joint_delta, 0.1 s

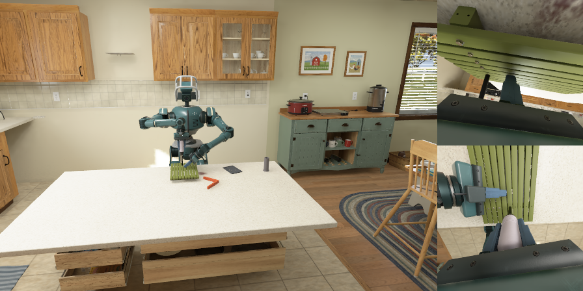R joints 93 26 -86 97 -87 95 -118, 451 -66 943, 1 0 -100, 18 -98 0, 33. L joints 74 22 -94 72 -56 49 -68, 506 -43 811, -10 -73 -67, 99 -14 0, 0. Torso joints 331. Base. Camera 2499 -86 1568, -95 14 -29, 15 99 0

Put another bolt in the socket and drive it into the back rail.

R495501497501496495500468 L500499500499500501499500
